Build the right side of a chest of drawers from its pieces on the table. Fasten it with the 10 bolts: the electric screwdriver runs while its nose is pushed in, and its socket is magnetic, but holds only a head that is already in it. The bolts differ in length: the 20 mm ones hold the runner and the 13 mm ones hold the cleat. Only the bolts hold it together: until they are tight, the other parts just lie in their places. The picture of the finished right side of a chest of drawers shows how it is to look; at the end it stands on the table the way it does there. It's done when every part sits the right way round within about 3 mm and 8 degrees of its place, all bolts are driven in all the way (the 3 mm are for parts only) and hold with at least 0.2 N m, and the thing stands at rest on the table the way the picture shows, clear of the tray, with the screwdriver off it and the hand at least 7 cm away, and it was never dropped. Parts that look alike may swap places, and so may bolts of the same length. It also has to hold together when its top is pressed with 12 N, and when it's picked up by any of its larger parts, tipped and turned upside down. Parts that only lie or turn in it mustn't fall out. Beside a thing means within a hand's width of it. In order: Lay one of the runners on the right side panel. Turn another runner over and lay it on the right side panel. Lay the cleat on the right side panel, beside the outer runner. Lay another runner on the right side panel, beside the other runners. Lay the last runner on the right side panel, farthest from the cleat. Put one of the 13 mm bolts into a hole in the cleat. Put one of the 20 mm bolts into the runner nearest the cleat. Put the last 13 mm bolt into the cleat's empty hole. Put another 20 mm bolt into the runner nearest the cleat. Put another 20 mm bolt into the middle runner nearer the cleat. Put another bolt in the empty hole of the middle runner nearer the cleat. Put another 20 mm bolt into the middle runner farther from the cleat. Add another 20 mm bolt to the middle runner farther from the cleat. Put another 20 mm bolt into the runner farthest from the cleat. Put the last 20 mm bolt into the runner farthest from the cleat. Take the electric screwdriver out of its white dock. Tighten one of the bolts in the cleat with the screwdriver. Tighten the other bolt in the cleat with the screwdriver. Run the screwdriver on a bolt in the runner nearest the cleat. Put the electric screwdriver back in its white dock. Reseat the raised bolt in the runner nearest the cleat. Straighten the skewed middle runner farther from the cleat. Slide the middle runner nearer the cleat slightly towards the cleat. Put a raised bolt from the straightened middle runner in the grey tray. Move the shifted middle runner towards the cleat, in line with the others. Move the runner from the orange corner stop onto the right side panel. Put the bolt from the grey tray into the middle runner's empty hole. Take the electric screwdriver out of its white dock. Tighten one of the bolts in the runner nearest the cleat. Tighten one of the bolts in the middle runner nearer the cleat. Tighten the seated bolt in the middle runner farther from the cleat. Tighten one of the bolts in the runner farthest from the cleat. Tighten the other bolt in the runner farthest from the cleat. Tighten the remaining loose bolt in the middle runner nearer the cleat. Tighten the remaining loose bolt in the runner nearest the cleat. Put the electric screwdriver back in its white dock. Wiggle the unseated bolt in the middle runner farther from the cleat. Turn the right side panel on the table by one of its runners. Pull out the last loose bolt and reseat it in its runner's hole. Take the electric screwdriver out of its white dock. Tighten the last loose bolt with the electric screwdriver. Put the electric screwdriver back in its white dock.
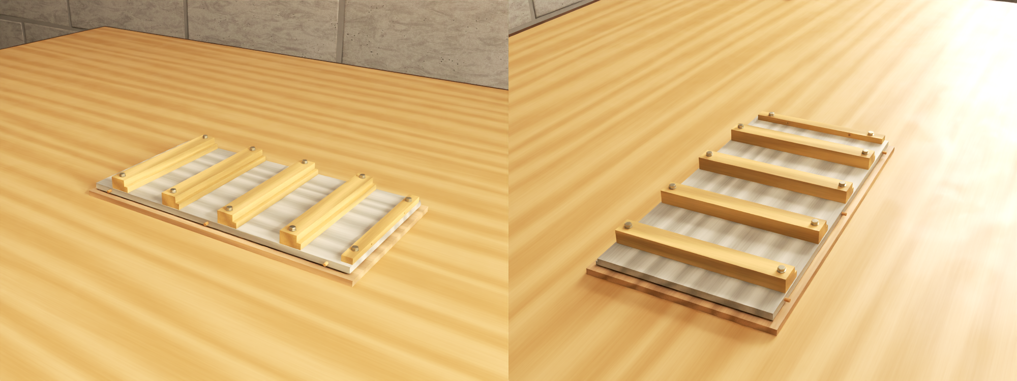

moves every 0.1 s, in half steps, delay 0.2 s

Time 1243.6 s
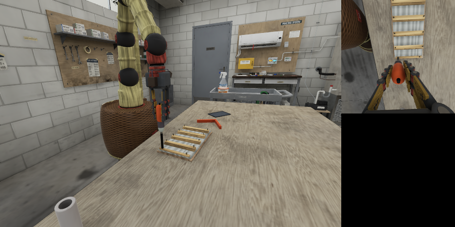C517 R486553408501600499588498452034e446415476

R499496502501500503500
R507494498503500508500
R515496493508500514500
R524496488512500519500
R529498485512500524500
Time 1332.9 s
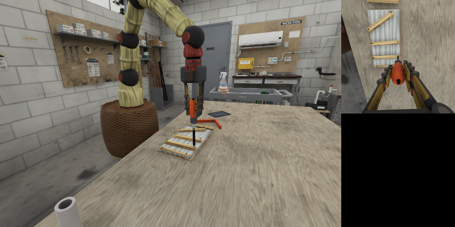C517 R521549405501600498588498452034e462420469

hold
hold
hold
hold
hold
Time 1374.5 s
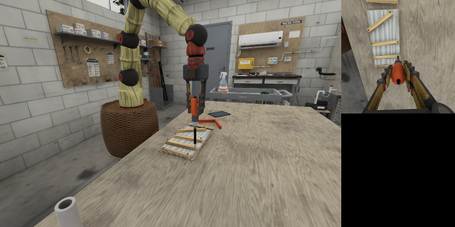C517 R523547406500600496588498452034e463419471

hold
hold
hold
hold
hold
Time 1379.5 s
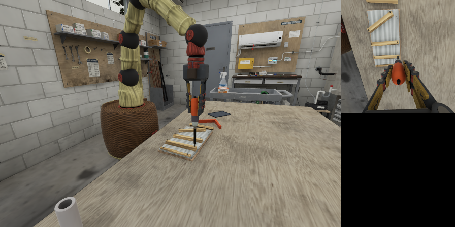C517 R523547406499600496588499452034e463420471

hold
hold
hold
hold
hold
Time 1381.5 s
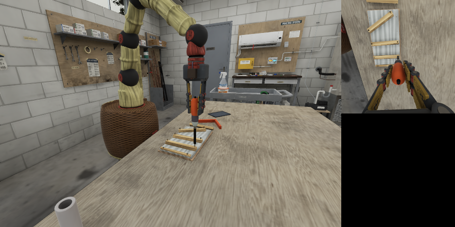C517 R523547406499600496588499452034e463420471

hold
hold
hold
hold
hold
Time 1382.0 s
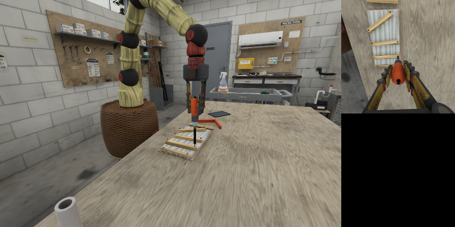C517 R523547406499600496588499452034e463420471

hold
hold
hold
hold
hold
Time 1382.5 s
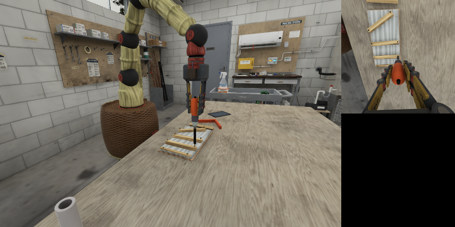C517 R523547406499600496588499452034e463420471

hold
hold
hold
hold
hold
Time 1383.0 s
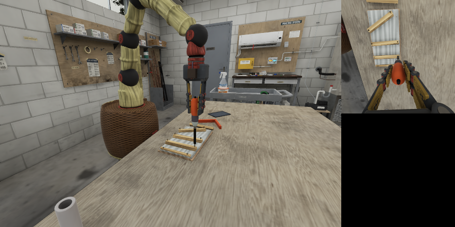C517 R523547406499600496588499452034e463420471

hold
hold
hold
hold
hold
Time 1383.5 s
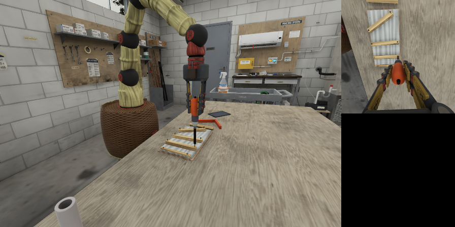C517 R523547406499600496588499452034e463420471

hold
hold
hold
hold
hold
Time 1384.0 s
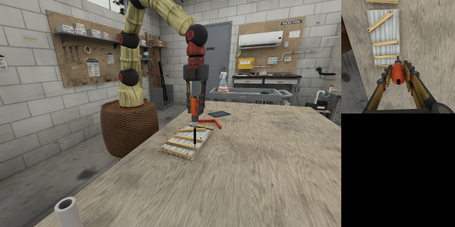C517 R523547406499600496588499452034e463420471

hold
hold
hold
hold
hold
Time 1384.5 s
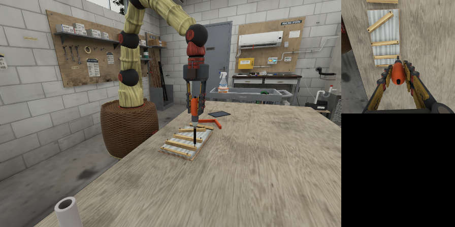C517 R523547406499600496588499452034e463420471

hold
hold
hold
hold
hold
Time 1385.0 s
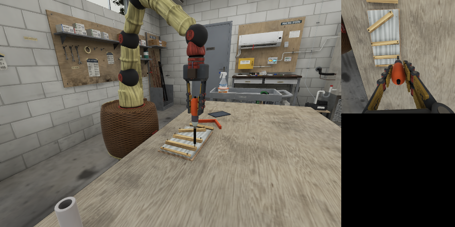C517 R523547406499600496588499452034e463420471

hold
hold
hold
hold
hold
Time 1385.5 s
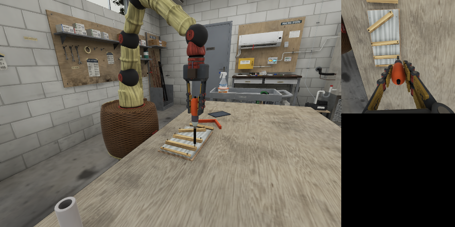C517 R523547406499600496588499452034e463420471

R499496502
hold
hold
R499496504500500500500
hold
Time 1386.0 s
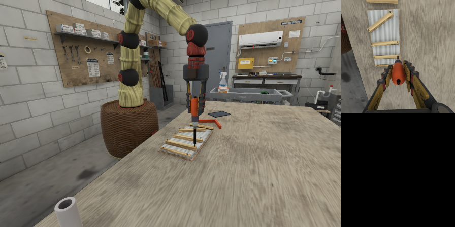C517 R523547406499600496588499452034e463420471

R499494504
R499494502
hold
R497494501
hold
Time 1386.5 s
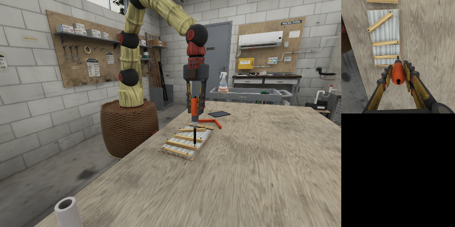C517 R523547406499600496588499452034e463420471

hold
hold
hold
hold
hold
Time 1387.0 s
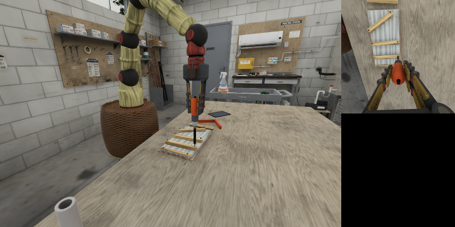C517 R523547406499600496588499452034e463420471

hold
R499494502
hold
hold
hold
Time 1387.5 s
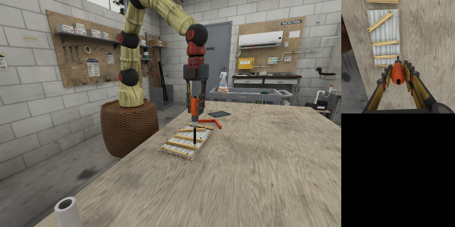C517 R523547406499600496588499452034e463420471

hold
hold
hold
R499494504
hold
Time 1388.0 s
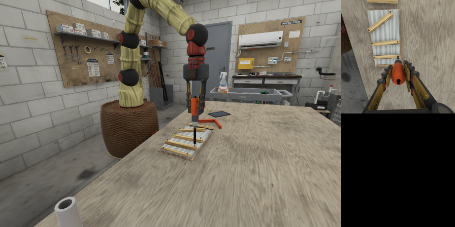C517 R523547406499600496588499452034e463420471

hold
R497494501
hold
hold
R499494502
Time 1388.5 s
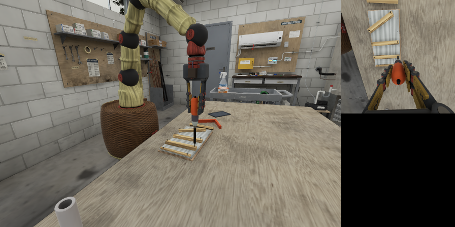C517 R523547406499600496588499452034e463420471

hold
hold
hold
R499494502
hold
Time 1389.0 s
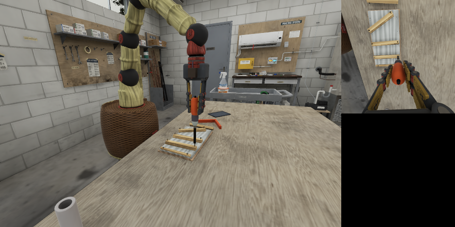C517 R523547406499600496588499452034e463420471

hold
hold
hold
hold
hold
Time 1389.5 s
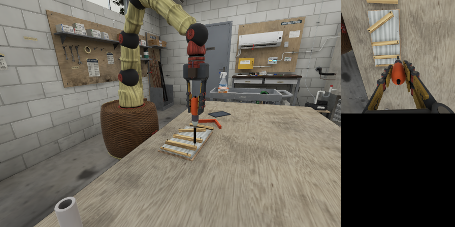C517 R523547406499600496588499452034e463420471

hold
hold
hold
hold
hold
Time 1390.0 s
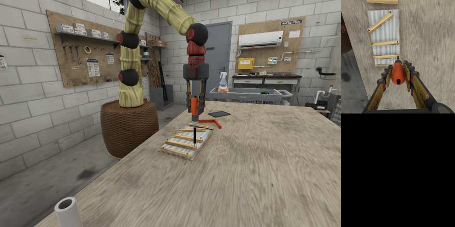C517 R523547406499600496588499452034e463420471

hold
hold
hold
hold
hold
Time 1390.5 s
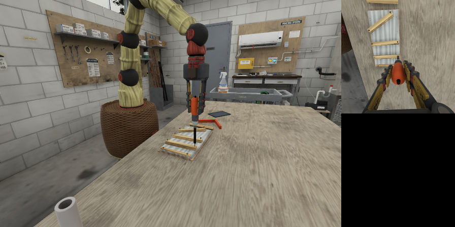C517 R523547406499600496588499452034e463420471

hold
hold
hold
hold
hold
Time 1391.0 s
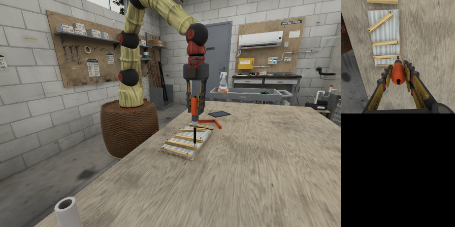C517 R523547406499600496588499452034e463420471

hold
hold
hold
hold
hold
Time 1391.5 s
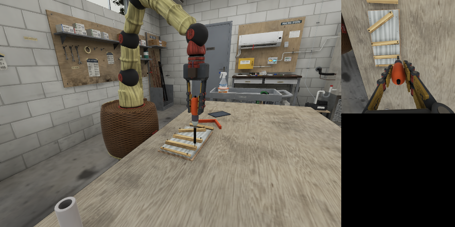C517 R523547406499600496588499452034e463420471

hold
hold
hold
hold
hold
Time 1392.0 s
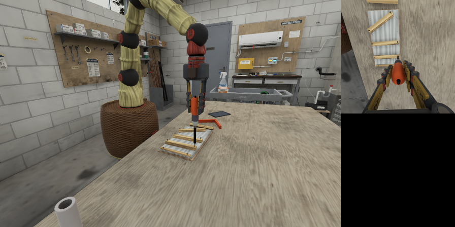C517 R523547406499600496588499452034e463420471

hold
hold
hold
hold
hold
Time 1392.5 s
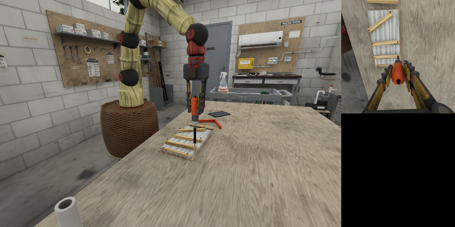C517 R523547406499600496588499452034e463420471

hold
hold
hold
hold
hold
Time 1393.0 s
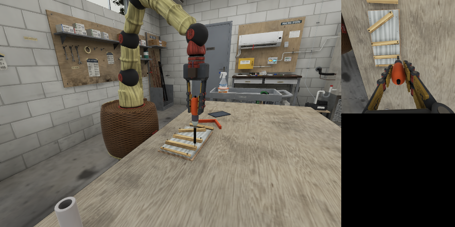C517 R523547406499600496588499452034e463420471

hold
hold
hold
hold
hold
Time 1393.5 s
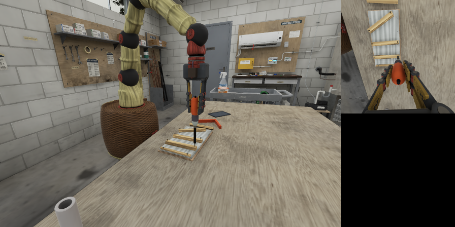C517 R523547406499600496588499452034e463420471

hold
hold
hold
hold
hold
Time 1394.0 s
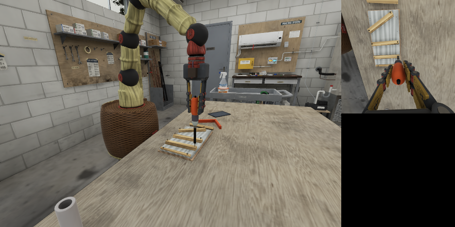C517 R523547406499600496588499452034e463420471

hold
hold
hold
hold
hold
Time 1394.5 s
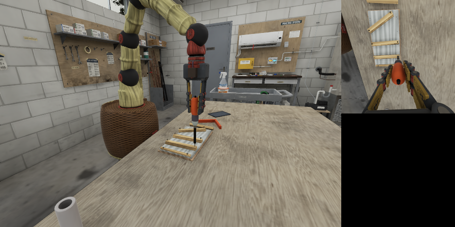C517 R523547406499600496588499452034e463420471

hold
hold
hold
hold
hold
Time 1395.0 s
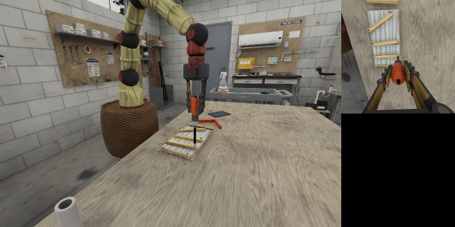C517 R523547406499600496588499452034e463420471

hold
hold
hold
hold
hold
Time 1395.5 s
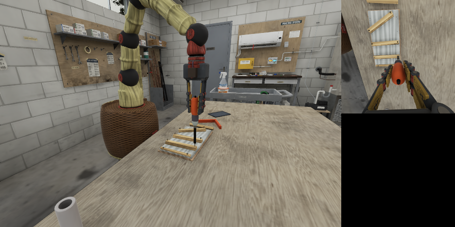C517 R523547406499600496588499452034e463420471

hold
R499494502
hold
hold
hold
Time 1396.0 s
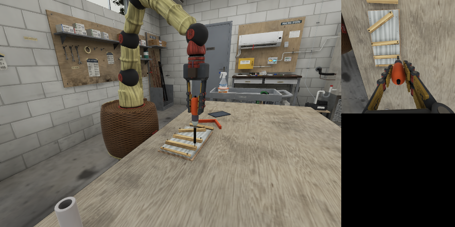C517 R523546406499600496588499452034e463420471

R499494502498500499500
hold
hold
hold
hold
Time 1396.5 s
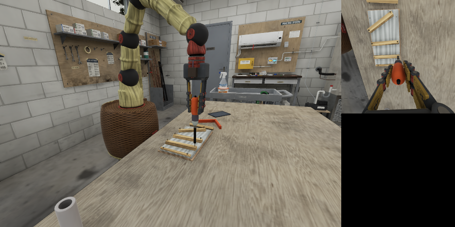C517 R523546406499600496588499452034e463419471

hold
hold
hold
hold
hold
